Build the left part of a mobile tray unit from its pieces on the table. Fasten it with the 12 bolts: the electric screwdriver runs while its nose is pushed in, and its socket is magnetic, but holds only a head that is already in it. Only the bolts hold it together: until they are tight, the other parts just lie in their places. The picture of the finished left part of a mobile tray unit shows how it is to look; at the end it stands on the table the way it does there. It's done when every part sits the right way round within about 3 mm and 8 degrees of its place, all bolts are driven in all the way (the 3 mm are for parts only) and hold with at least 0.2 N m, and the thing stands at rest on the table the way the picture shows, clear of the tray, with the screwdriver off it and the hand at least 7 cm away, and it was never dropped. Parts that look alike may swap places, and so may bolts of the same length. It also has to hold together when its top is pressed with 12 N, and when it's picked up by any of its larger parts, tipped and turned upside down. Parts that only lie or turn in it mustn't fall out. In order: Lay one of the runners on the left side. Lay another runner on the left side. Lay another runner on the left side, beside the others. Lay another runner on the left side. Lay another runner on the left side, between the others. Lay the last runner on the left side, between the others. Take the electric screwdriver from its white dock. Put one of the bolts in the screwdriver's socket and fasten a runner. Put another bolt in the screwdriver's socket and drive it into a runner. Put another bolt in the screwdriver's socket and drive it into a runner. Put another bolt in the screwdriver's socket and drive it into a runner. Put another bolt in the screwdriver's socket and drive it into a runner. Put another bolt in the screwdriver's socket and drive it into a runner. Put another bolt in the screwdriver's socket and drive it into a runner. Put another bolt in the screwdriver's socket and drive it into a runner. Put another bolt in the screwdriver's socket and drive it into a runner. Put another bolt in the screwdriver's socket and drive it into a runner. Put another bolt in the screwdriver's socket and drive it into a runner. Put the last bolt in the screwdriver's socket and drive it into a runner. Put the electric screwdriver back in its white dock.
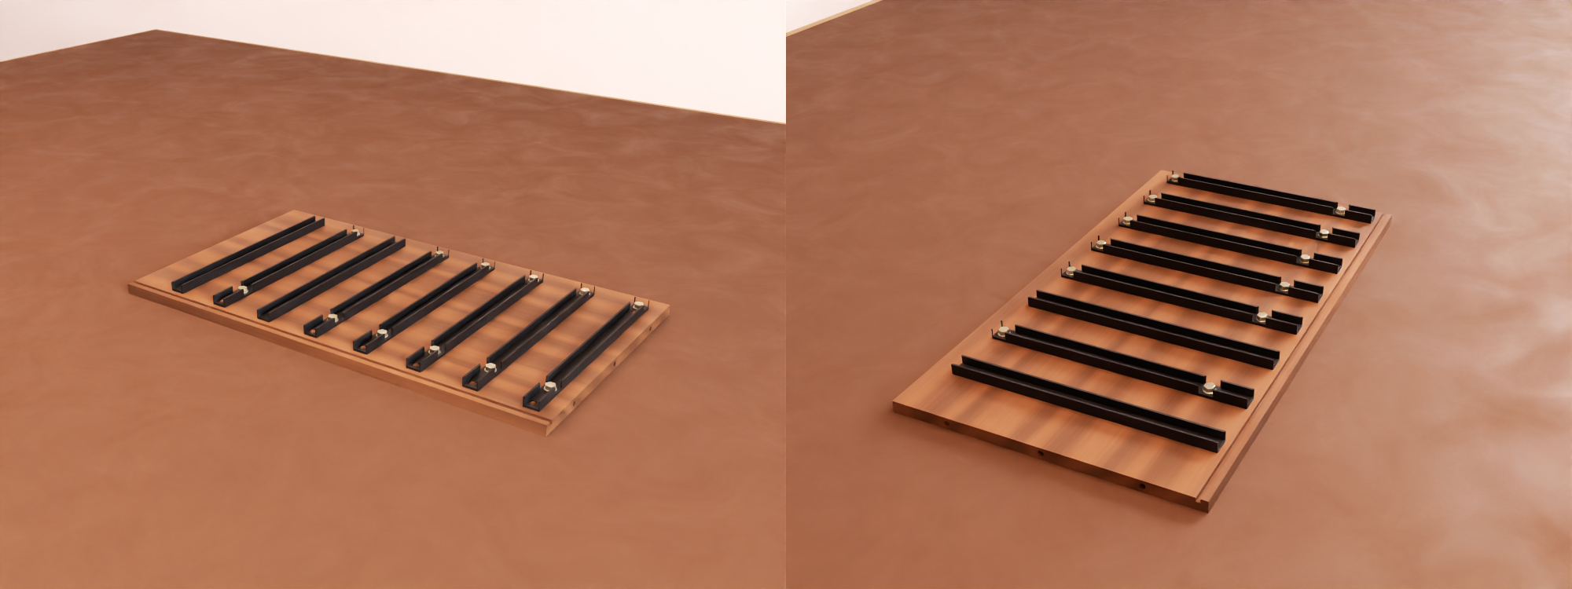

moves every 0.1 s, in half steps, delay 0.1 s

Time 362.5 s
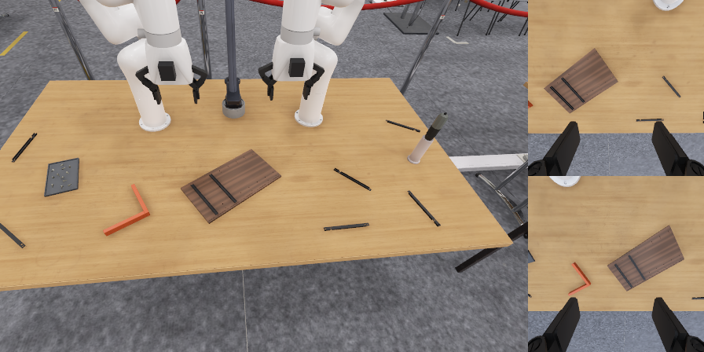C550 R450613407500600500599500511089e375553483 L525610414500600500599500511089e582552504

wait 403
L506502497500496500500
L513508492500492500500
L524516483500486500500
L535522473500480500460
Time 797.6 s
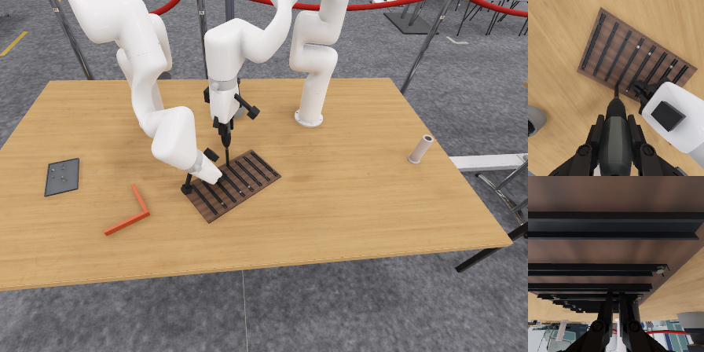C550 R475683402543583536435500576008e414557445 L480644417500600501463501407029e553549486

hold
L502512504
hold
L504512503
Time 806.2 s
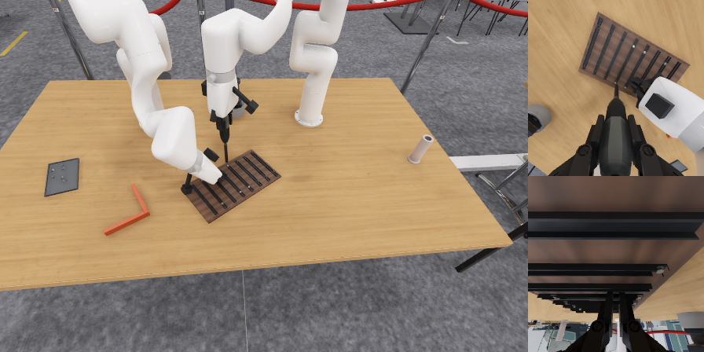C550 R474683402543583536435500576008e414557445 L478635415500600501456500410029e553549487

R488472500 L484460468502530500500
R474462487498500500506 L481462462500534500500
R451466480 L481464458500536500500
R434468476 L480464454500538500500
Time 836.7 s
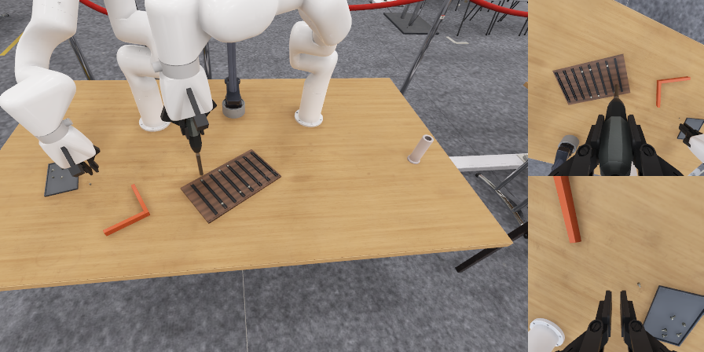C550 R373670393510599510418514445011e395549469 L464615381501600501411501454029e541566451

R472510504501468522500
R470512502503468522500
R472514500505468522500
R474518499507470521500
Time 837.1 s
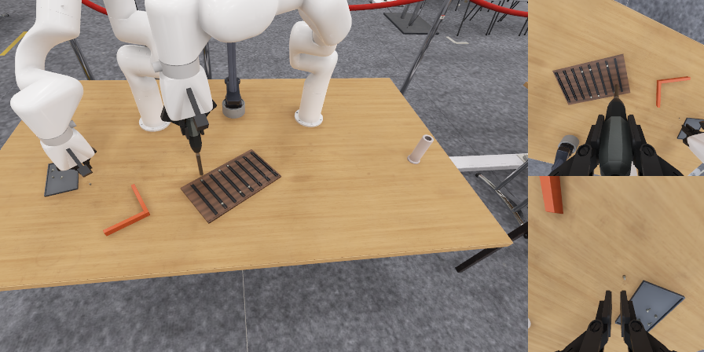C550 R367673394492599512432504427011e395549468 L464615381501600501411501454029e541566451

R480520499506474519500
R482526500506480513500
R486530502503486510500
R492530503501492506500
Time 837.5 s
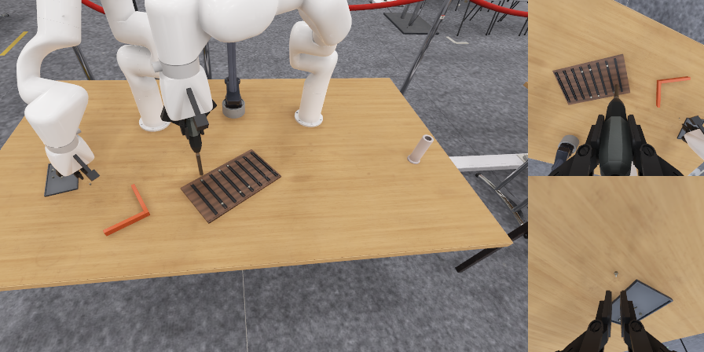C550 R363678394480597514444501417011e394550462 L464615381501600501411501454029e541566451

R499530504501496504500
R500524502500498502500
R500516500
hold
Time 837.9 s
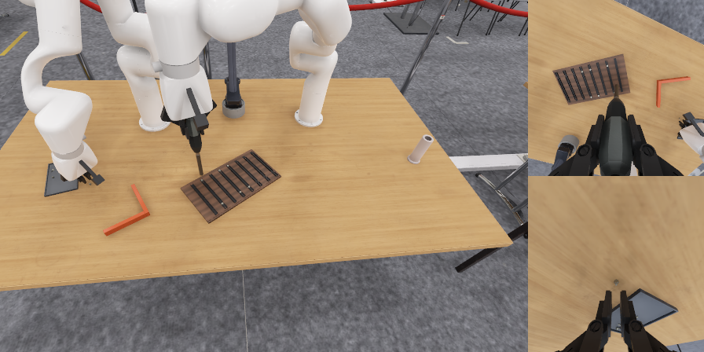C550 R363683394478597514446500416011e394551458 L464615381501600501411501454029e541566451

hold
R500500498
hold
hold
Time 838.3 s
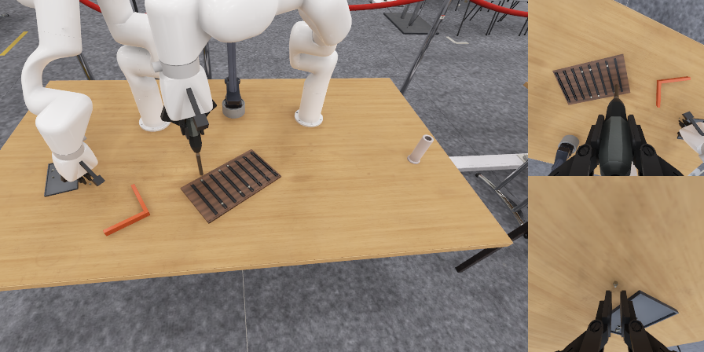C550 R363683394478597514446500416011e394551458 L464615381501600501411501454029e541566451

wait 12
R500502502
R501506504500504500500
R499512504
R498512502
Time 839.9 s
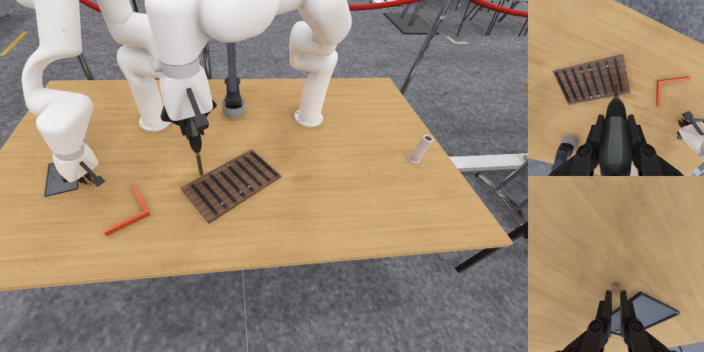C550 R363684394478597514444500417011e393551457 L464615381501600501411501454029e541566451

R498510502500502500500
hold
R500504502
R500502500500500500489
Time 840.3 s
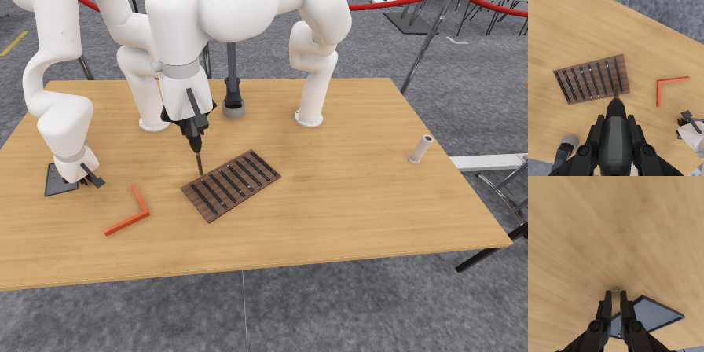C550 R363686395478597514443500418011e393552456 L464615381501600501411501454029e541566451

hold
hold
hold
hold
hold
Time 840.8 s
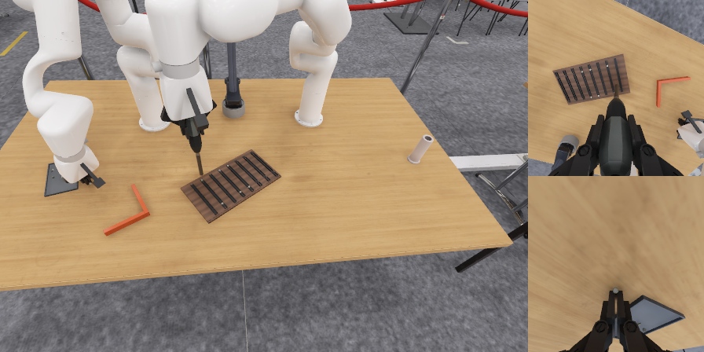C550 R363686395478597515444500417002e393552456 L464615381501600501411501454029e541566451

hold
hold
hold
hold
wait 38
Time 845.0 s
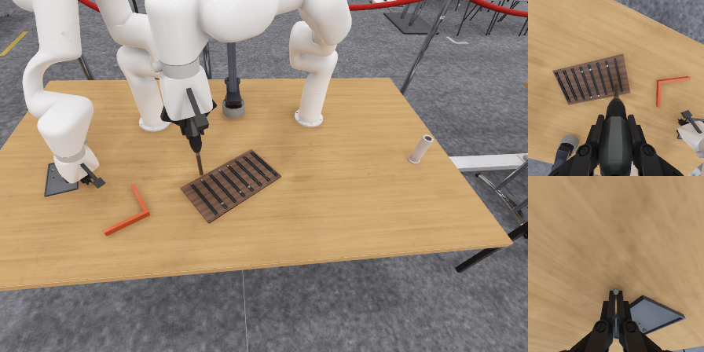C550 R363686395479597515444500417002e393552456 L464615381501600501411501454029e541566451

hold
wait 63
R500502500500500500514
R500502500500500500505
hold
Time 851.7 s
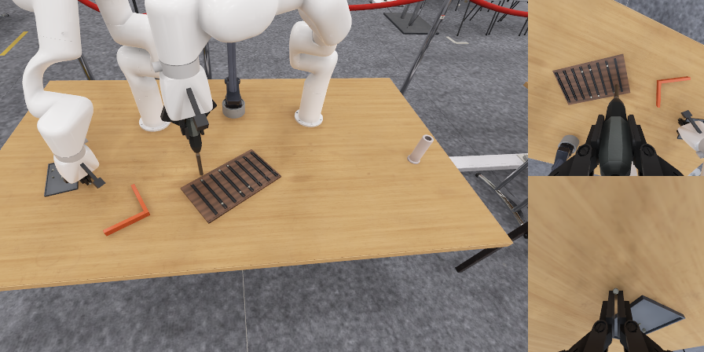C550 R363686394478597514443499418013e393552456 L464615381501600501411501454029e541566451

hold
hold
hold
R498500500
R498498500
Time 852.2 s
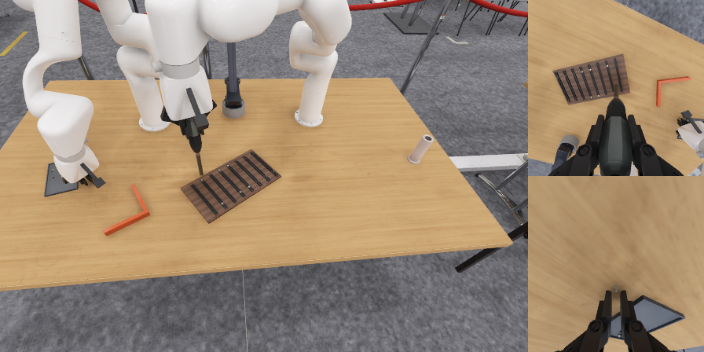C550 R363686395479597515444500417011e393552456 L464615381501600501411501454029e541566451

R498494500
R500488498
R500486498
hold
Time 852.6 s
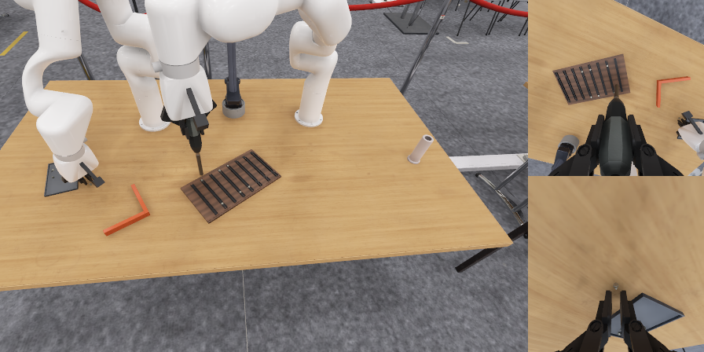C550 R363684395479597514443500418011e393551458 L464615381501600501411501454029e541566451

hold
hold
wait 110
R502504500500496500500
R504508499500494500500
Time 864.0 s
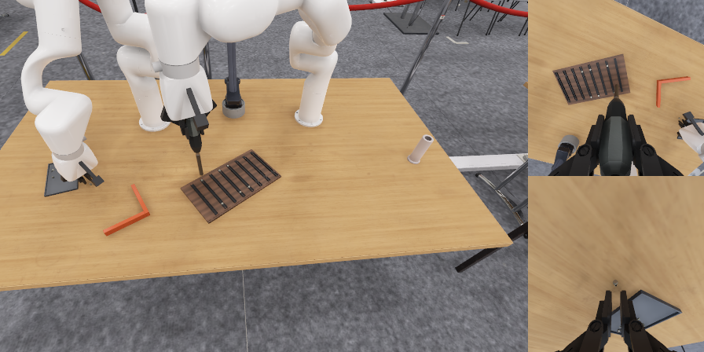C550 R363684394478597514444500417011e394551458 L464615381501600501411501454029e541566451

R502510502500494500500
R500508500
hold
R500504500
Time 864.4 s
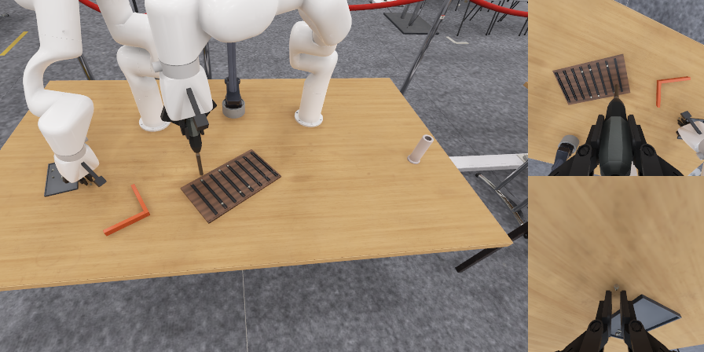C550 R363685394478597514447500415011e393552456 L464615381501600501411501454029e541566451

R500504500500500500489
hold
hold
hold
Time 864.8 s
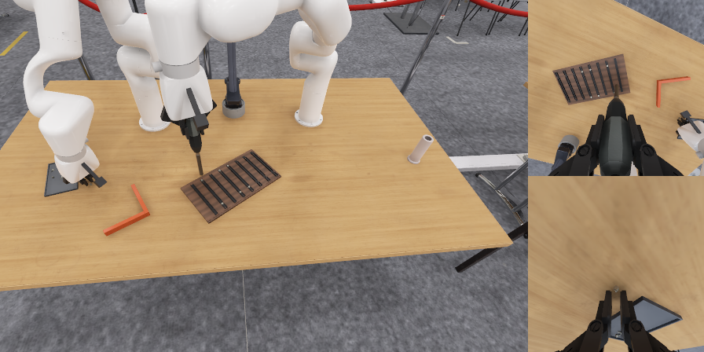C550 R363686394478597514447500415010e393552456 L464615381501600501411501454029e541566451

hold
hold
hold
hold
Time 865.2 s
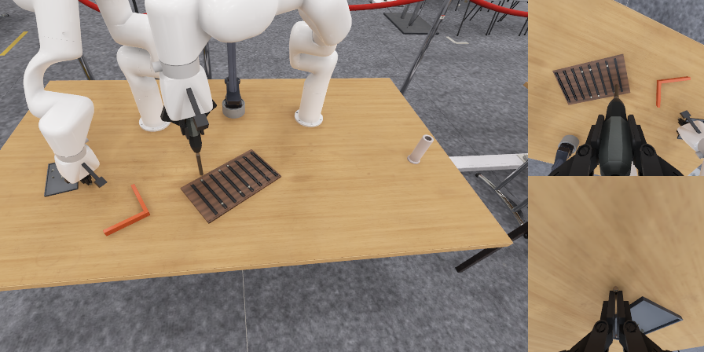C550 R363686394478597514447500415002e393552456 L464615381501600501411501454029e541566451

hold
hold
hold
hold
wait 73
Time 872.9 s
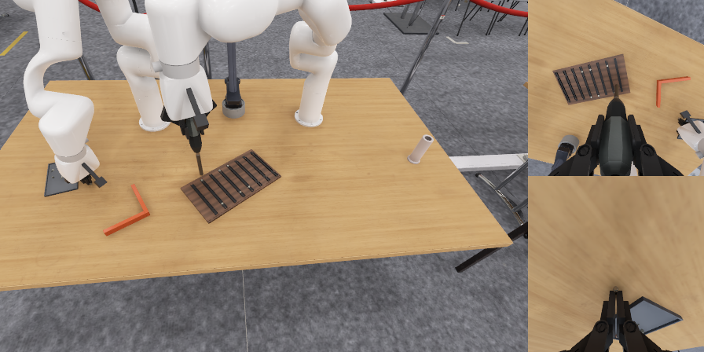C550 R363686394478597514447500415002e393552456 L464615381501600501411501454029e541566451

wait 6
R500498500 L500498500500498500500
R500492500 L500498500500496500500
R502484500 L500496500500490500500
R504474499500500498500 L500492500500482500500
R516464500499500492500 L500490500500476500500
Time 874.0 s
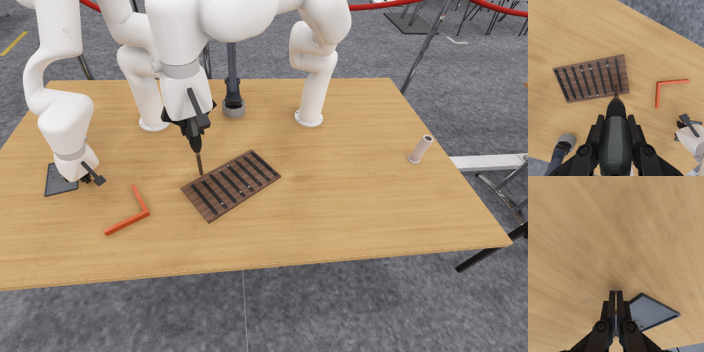C550 R363683395478597514447500415002e394551459 L464614381501600502415501447029e541566451

R531458494496498486500 L500490500500470500500
R551462491494496481500 L500492500500464500500
R569470491491496475500 L500492500500462500500
R582474492490496469500 L500494500500466500500
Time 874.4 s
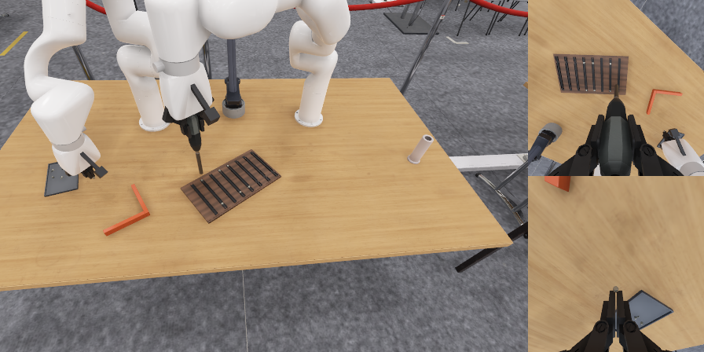C550 R373675393491599509449503414002e396549469 L464613381500600502431502428029e540566452

R588474491490494465500 L502498500500474500500
R592474490487494461500 L502504500500480500500
R594478490485494462500 L500506502500488500500
R594482492485494462500 L502508502
